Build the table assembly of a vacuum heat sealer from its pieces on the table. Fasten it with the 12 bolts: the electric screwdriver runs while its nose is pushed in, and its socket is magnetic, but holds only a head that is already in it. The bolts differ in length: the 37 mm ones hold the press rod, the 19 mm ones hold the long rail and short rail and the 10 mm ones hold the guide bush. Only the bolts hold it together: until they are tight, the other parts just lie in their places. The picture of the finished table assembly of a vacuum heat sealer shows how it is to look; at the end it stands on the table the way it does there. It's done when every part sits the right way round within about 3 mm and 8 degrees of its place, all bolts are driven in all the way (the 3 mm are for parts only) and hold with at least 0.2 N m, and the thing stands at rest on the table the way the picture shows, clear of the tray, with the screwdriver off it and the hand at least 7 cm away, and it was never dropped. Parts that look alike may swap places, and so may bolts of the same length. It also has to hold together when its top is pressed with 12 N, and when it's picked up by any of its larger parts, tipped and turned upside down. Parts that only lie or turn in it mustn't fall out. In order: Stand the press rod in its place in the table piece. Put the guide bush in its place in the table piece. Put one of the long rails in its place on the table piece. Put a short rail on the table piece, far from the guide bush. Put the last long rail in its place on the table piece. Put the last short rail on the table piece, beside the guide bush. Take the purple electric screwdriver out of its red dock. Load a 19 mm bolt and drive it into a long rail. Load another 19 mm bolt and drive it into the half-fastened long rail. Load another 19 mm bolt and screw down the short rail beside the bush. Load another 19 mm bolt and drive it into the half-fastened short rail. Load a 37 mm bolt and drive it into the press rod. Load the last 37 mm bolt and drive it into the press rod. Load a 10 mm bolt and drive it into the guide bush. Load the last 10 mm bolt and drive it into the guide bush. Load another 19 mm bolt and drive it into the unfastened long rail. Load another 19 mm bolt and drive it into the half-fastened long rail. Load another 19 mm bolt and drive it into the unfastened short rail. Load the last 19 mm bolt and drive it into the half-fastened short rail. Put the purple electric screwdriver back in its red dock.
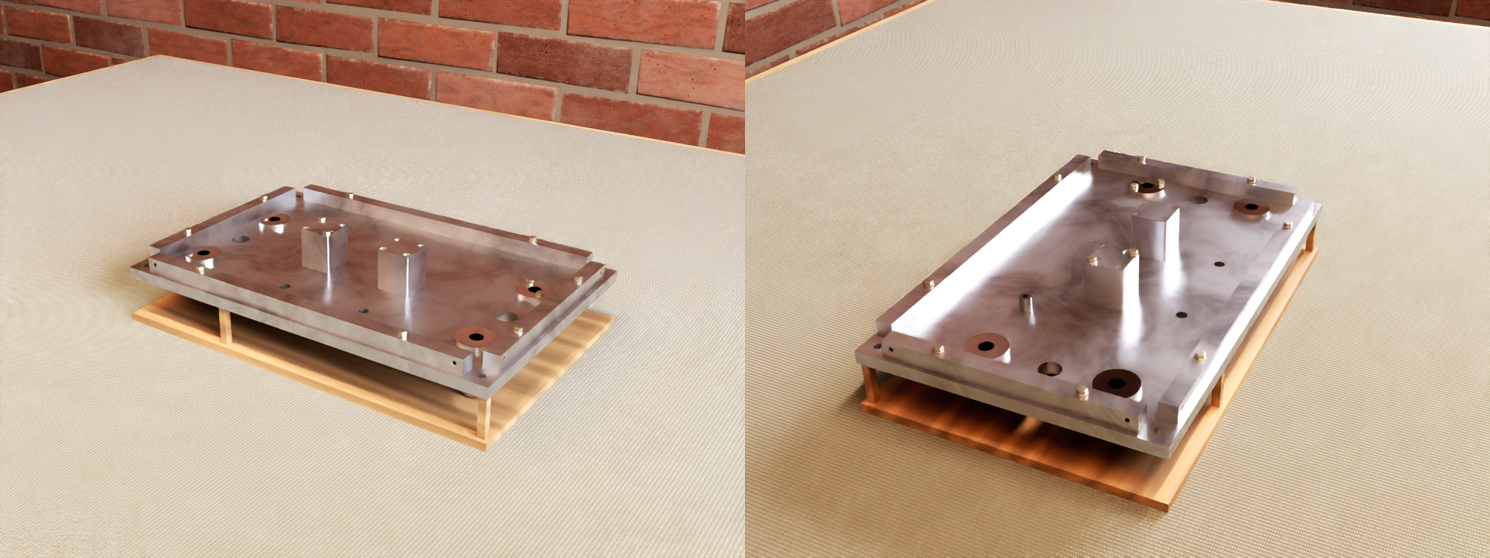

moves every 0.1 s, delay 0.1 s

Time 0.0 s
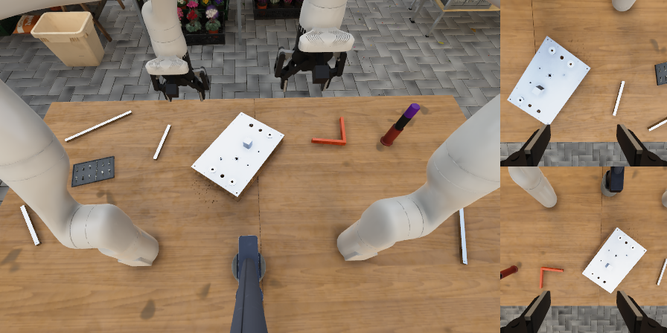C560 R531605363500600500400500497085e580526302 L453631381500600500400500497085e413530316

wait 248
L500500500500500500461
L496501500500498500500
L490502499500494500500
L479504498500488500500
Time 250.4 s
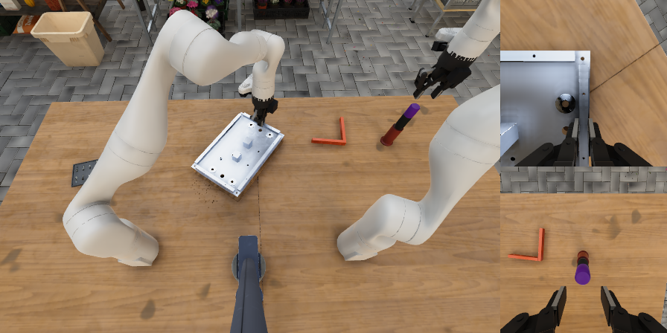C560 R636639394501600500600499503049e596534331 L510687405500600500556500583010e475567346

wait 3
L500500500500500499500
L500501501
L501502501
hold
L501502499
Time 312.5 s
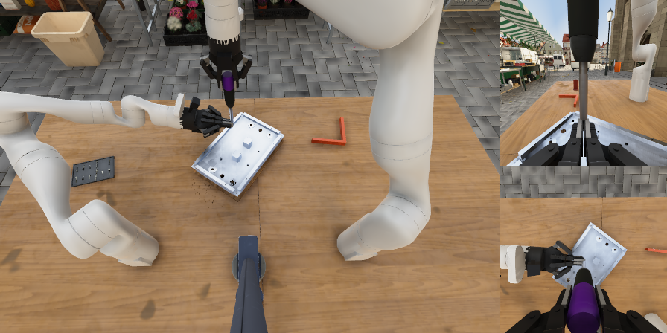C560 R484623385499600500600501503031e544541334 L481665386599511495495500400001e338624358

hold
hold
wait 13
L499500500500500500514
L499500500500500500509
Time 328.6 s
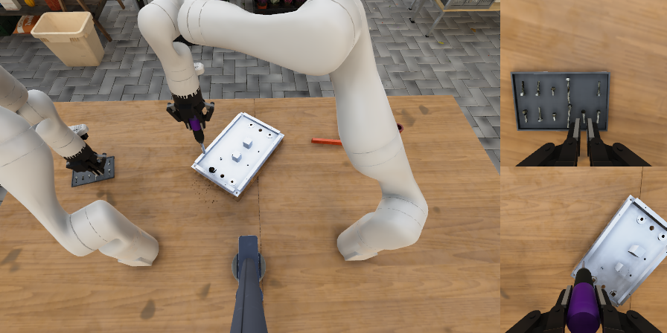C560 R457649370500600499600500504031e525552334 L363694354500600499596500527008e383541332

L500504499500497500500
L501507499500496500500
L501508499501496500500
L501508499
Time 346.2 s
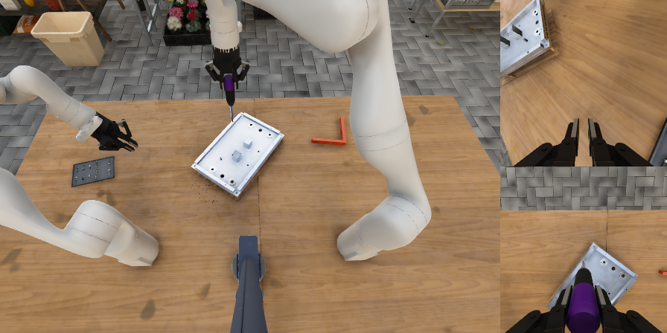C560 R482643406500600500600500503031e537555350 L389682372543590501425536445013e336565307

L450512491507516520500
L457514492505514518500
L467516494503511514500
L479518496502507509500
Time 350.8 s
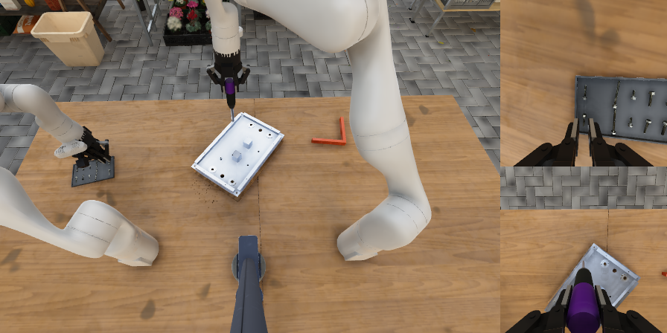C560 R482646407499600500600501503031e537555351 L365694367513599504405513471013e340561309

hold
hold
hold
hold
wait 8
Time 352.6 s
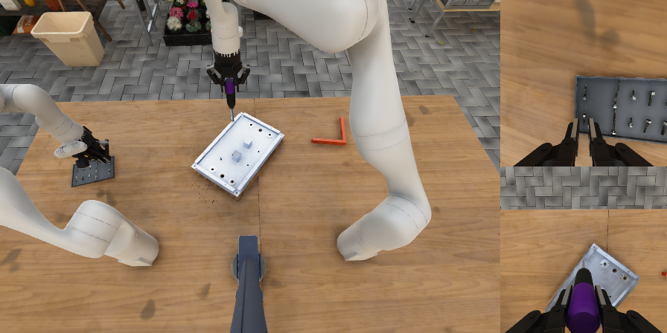C560 R482647407499600500600501503031e536555351 L365694367513599504405513471013e340561309

R500507500
R500507500
R500507500
R500507500
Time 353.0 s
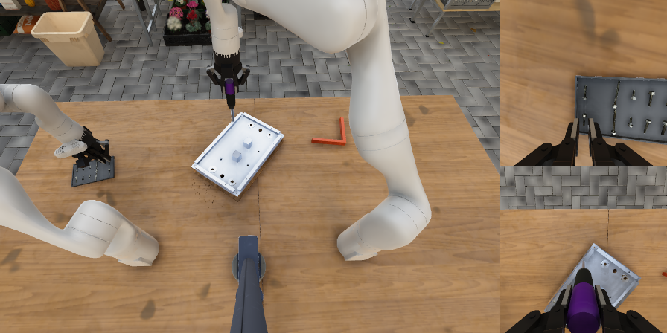C560 R482647407500600500600500503031e536555351 L365694367513599504405513471013e340561309

hold
hold
hold
hold
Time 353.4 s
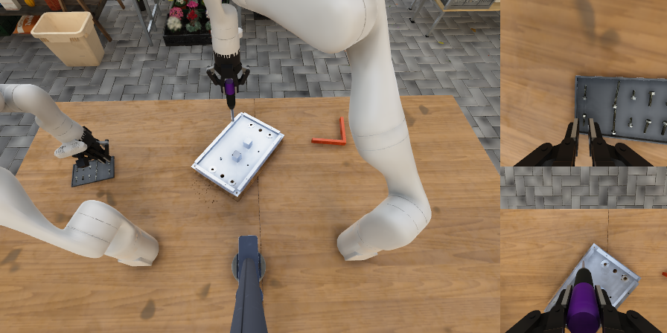C560 R482647407500600500600500503031e536555351 L365694367513599504405513471013e340561309

hold
R500507500
hold
hold
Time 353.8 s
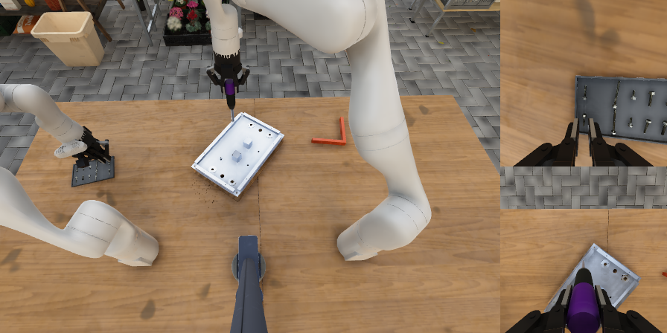C560 R482648407500600500600500503031e536556351 L365694367513599504405513471013e340561309

R500507499
hold
R500507500
R500507500
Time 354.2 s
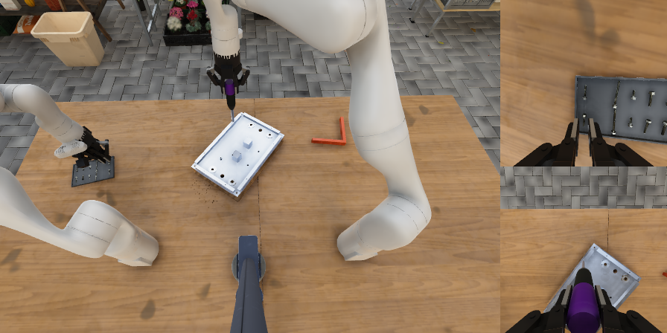C560 R482648407500600500600500503031e536555351 L365694367513599504405513471013e340561309

hold
hold
hold
hold
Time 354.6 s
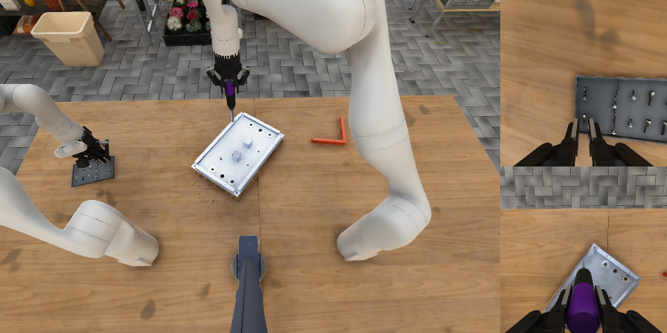C560 R482648407500600500600500503031e536555351 L365694367513599504405513471013e340561309

hold
hold
hold
R500507500
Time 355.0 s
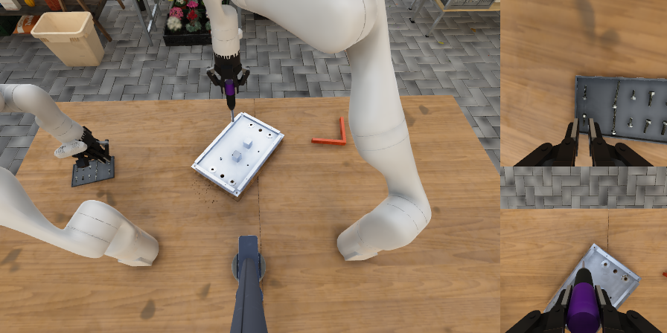C560 R482648407500600500600500503031e536555351 L365694367513599504405513471013e340561309

hold
hold
hold
R500507500
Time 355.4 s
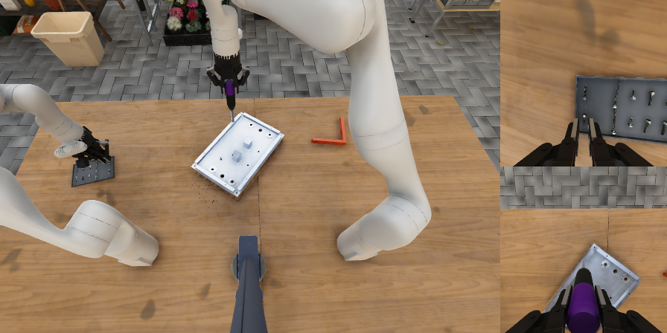C560 R482648407500600500600500503031e536556351 L365694367513599504405513471013e340561309

hold
hold
hold
hold
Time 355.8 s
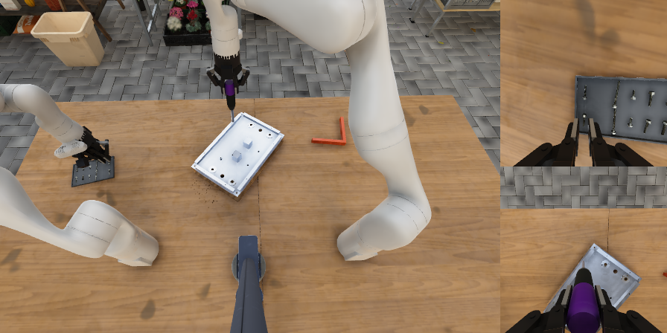C560 R482648407500600500600500503031e536556351 L365694367513599504405513471013e340561309

R501507499
hold
hold
R500507500
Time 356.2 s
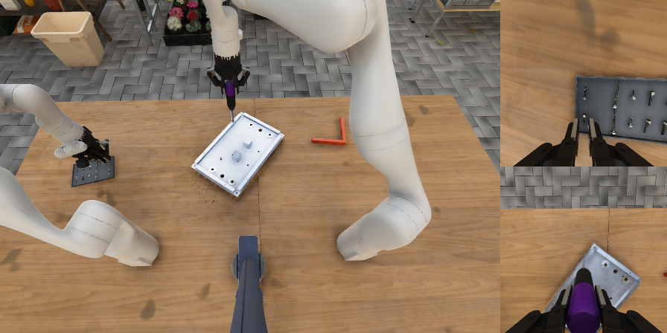C560 R482648407499600500600501503031e536555351 L365694367513599504405513471013e340561309

hold
R500507500
R500508500
hold
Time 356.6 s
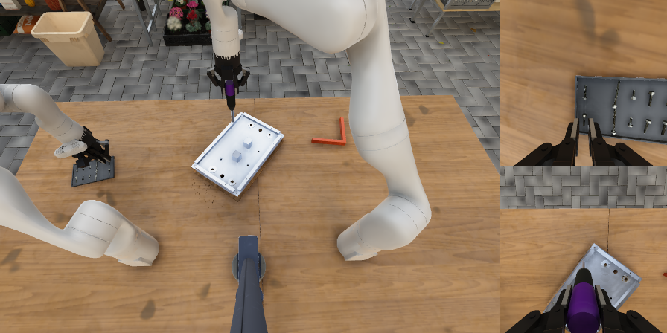C560 R482649407500600500600500503031e536555351 L365694367513599504405513471013e340561309

hold
hold
hold
hold
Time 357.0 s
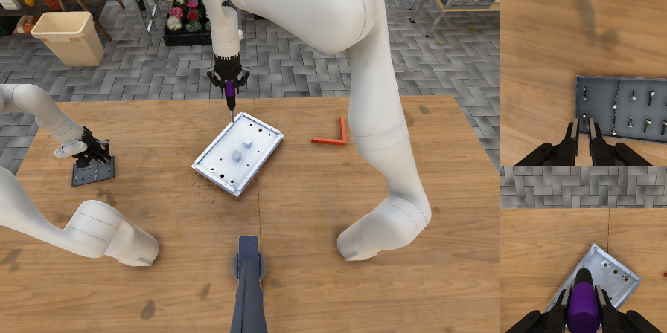C560 R482649407500600500600500503031e536556351 L365694367513599504405513471013e340561309

hold
hold
hold
hold
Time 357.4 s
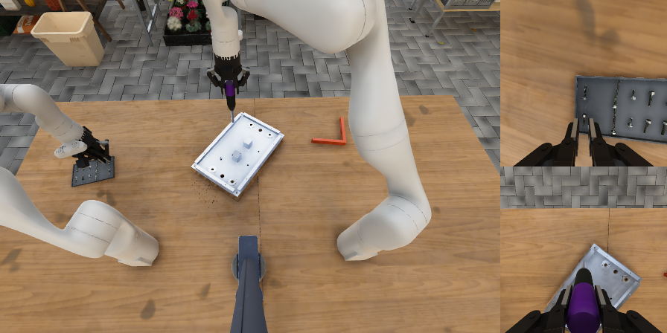C560 R482649407500600500600500503031e536555351 L365694367513599504405513471013e340561309

L500502498500501500500
L501505496500502500500
R500508500 L501507495500502500500
L501506497
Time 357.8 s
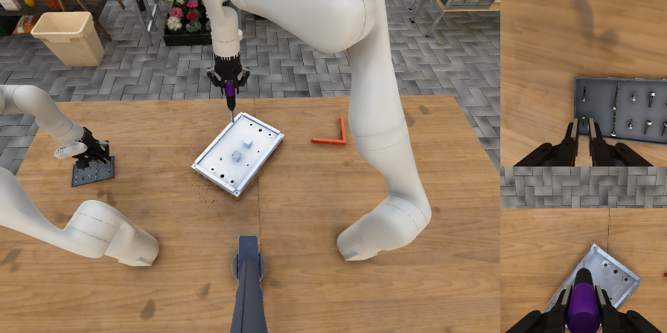C560 R482649407500600500600500503031e536556351 L365695366513599503405513472013e339562309

L500505499
L500505499500500501500
L499504499500500502500
L499502500500500504500
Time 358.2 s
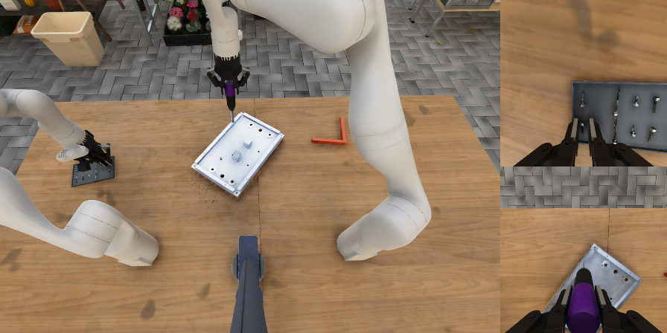C560 R482649407500600500600500503031e536556351 L365698365512599503405512473013e339562310

L497502500499500505500
L496502500498500505500
L495502499498500505500
L494502498498500507494
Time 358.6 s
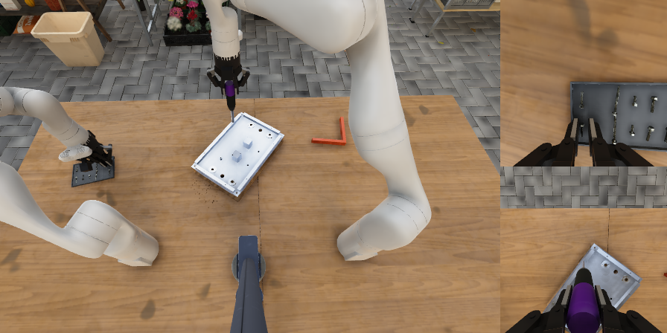C560 R482649407500600500600500503031e536556351 L365698365506600502404506473013e343559314

L497501499498500506500
L499500499499500503500
hold
L500500500
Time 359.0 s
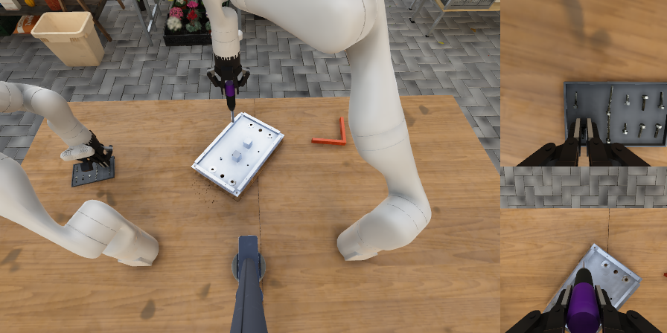C560 R482649407500600500600500503031e536556351 L364698365500600500404500473006e347557318

L500500501500500500503
hold
R500508500 L500499500
L499496501
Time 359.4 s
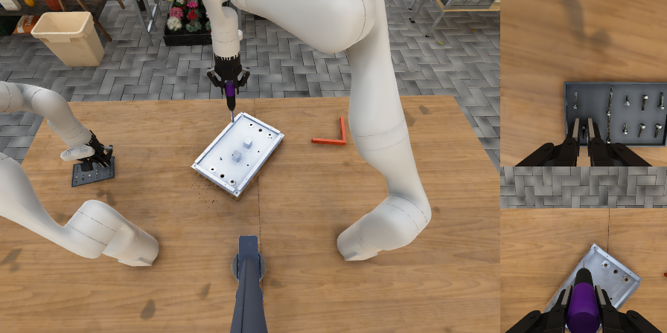C560 R482649407500600500600500503031e536556351 L364698365500600500404500473009e347557318

L498495503
L498495505
L498497506
L498498508
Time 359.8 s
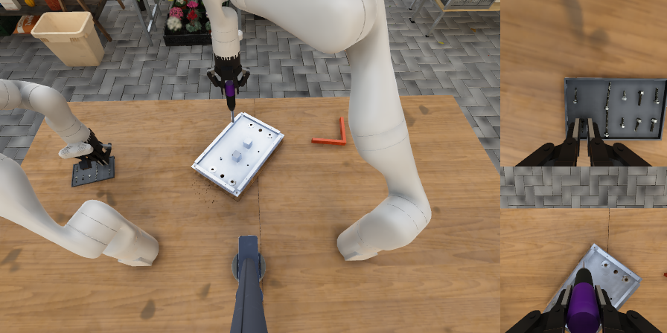C560 R482649407500600500600500503031e536556351 L363696367500600500404500473009e347557317

L499500506
hold
hold
hold
hold
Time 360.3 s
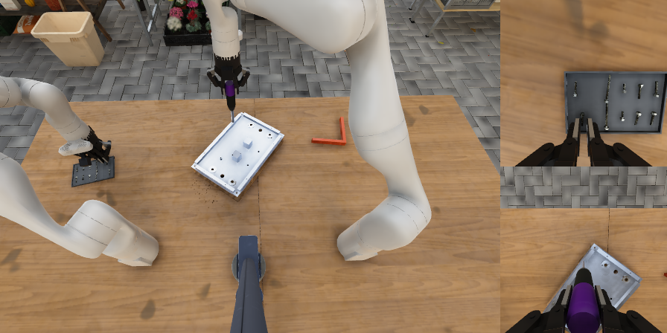C560 R482649407500600500600500503031e536556351 L362696368500600500404500473009e346558318

hold
hold
hold
hold
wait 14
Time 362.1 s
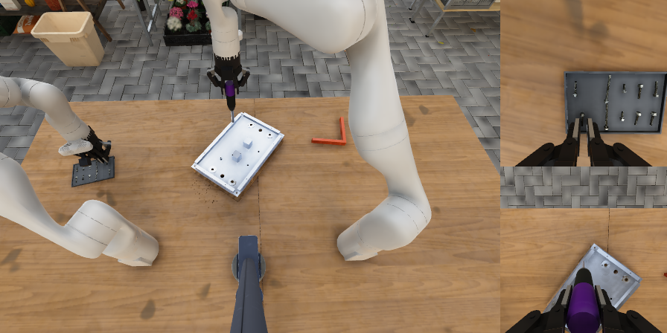C560 R482649407500600500600500503031e536556351 L362696368500600500404500473009e346558318

hold
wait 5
L501502501500499500500
L501504502
L502505501
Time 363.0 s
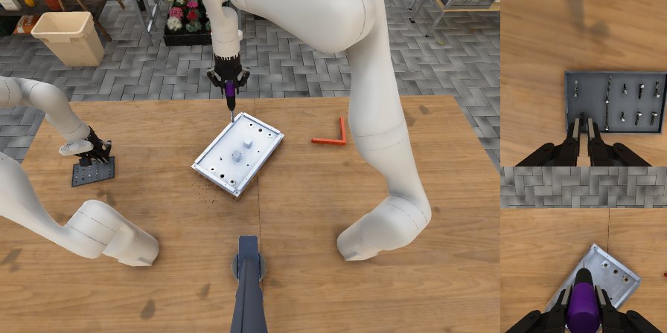C560 R482649407500600500600500503031e536556351 L363697369500600500404500472009e346558319

L500505501
L500505500
hold
L500501500500500500495
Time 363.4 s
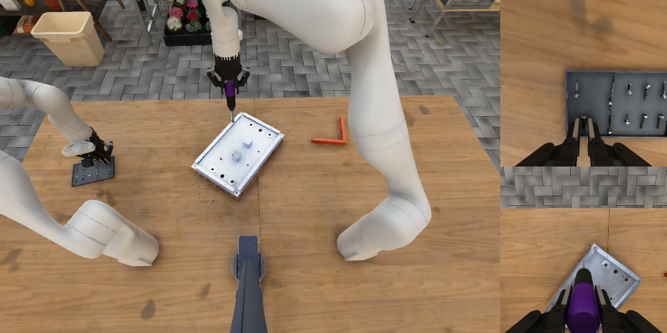C560 R482649407500600500600500503031e536556351 L363698369500600500404500472009e346559320

hold
hold
L500502500500500500494
hold
hold
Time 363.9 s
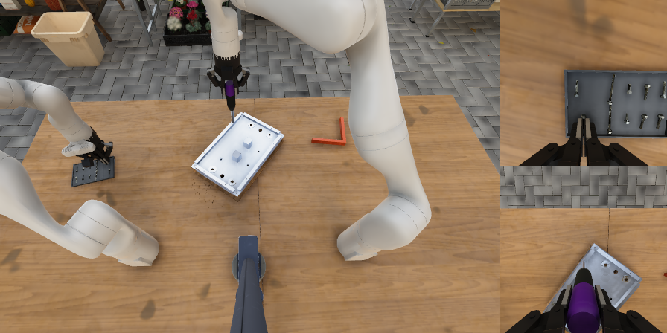C560 R482649407500600500600500503031e536556351 L363698369500600500404500472002e346559320

hold
hold
hold
hold
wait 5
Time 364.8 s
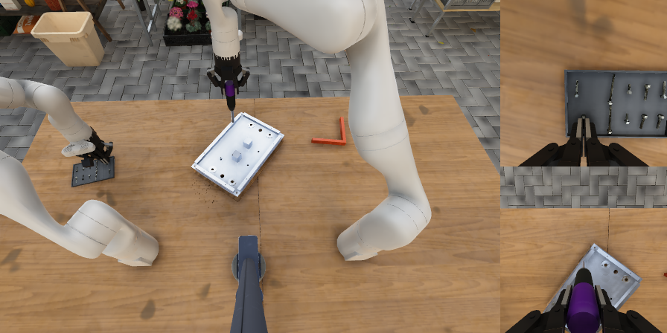C560 R482649407500600500600500503031e536556351 L363698369500600500404500472002e346559320

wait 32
R500507500 L500499500
R501505500 L500495500
R501501500 L502488501500499499500
R501495500 L507480502500498498500
R501487498 L515477503499495495500
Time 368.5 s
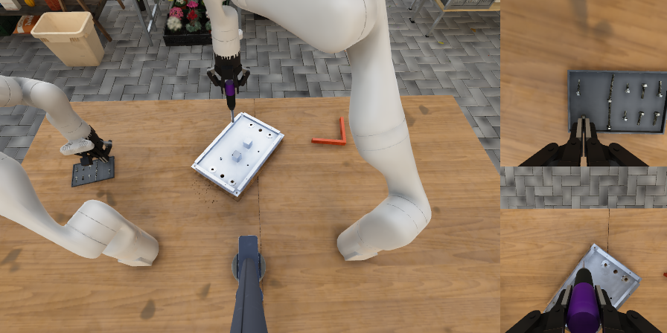C560 R482648407499600500600501503031e536555351 L364693369501600500404501471002e347557317

R501475494 L526478504499491490500
R501465487 L536482505498488485500
R500463478 L545487506496485481500
R501466470 L553491507494484479500
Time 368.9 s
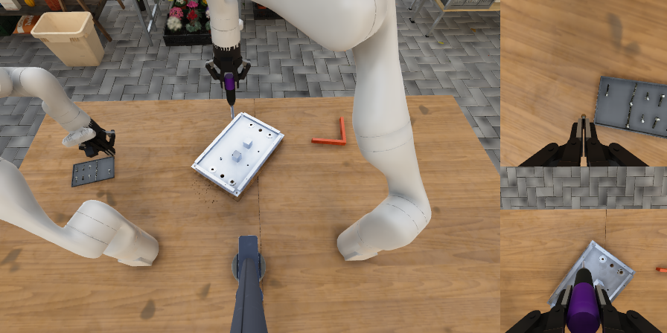C560 R483637402500600500600500503031e538551346 L378686371520598499412517455002e345557313

R502467465 L555491509493483478500
R504473466 L557491510492483478500
R503480472 L555491509491484478500
R501486481 L556491507490485478500
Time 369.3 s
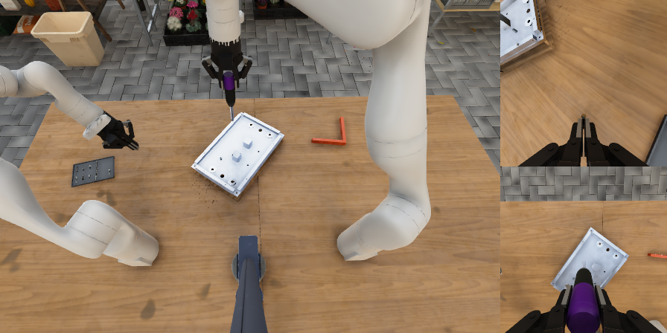C560 R484625388499600500600501503031e543542336 L401682375548587497434534433002e338567318

R500493490 L554490508489485478500
R500497496 L555489508487486478500
L555490510486487478500
L556490510485488478500
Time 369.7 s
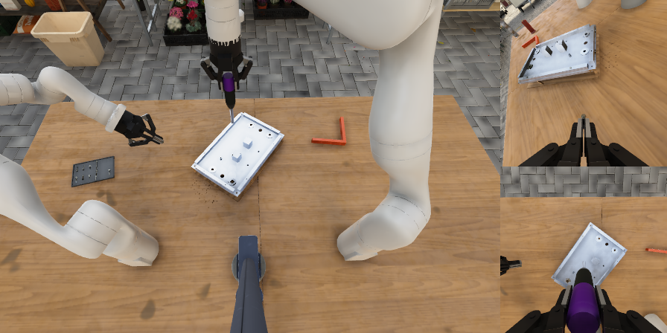C560 R484623385500600500600500503031e544541334 L424677379573568495461537416002e331581325

R500499500 L555489510485489479500
L555488510484490479500
L554489509483491479500
L554491509483492479500
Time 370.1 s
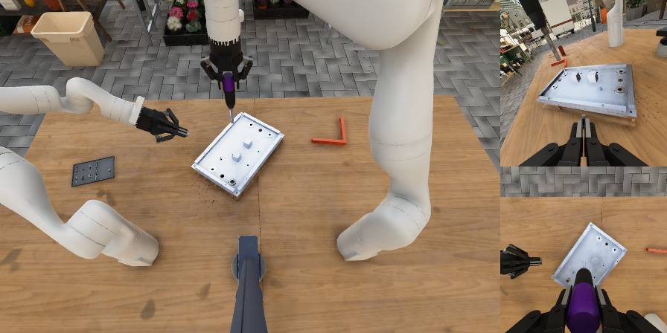C560 R484623385500600500600500503031e544541334 L447673383591542494483524404002e328600337

L553490508483493480500e503558529
L551490507484495482500
L547492505487497486500
L542496503491498490500
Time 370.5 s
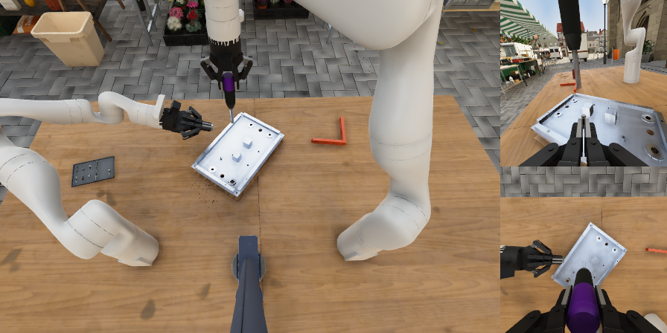C560 R484623385500600500600500503031e544541334 L468669386598517494493504400002e331622349

L535499500495499494500
L526501498
L518500498
L510500499500499500500
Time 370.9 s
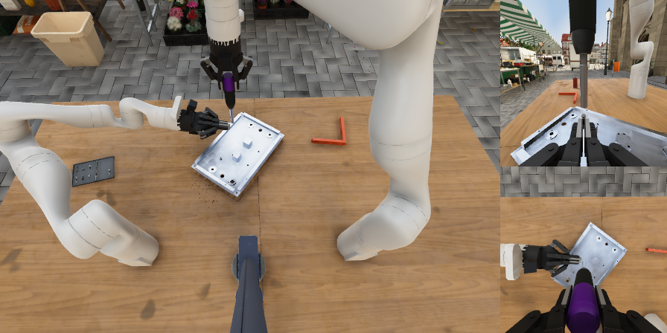C560 R484623385500600500600500503031e544541334 L480668386599511494494500400002e336630356

L504500499
hold
hold
hold
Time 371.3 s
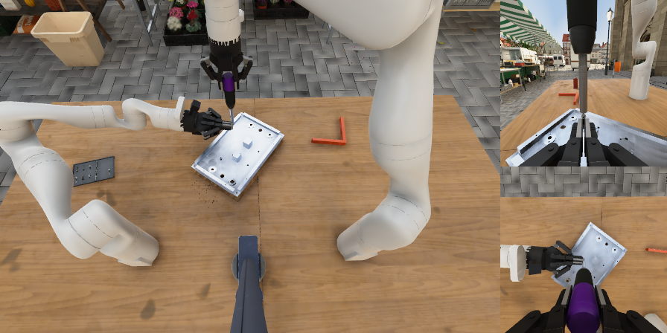C560 R484623385500600500600500503031e544541334 L481668386599511495495500400002e336631356

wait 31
L501498500
L501495500
L501494500
L501494500
L501493500
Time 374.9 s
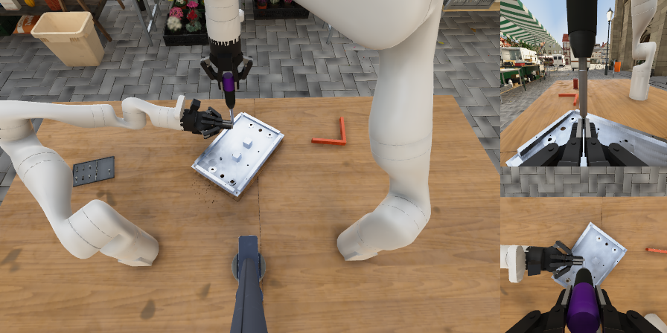C560 R484623385500600500600500503031e544541334 L481667386599512495495500400002e336629356

L501492500
L500491500
L500492500
L500497500
